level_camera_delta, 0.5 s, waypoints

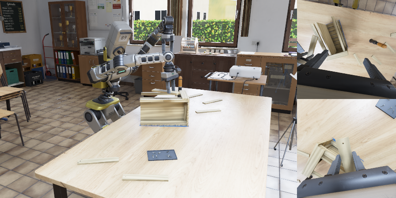R 137 400 1491, 10 99 0, -67 7 -74, 36. L 134 198 1780, 0 100 0, 52 0 86, 110. Base. Camera 662, 0 29 96, 100 0 0

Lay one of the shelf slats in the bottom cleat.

R543501586509570497490 L500500500 B500500500
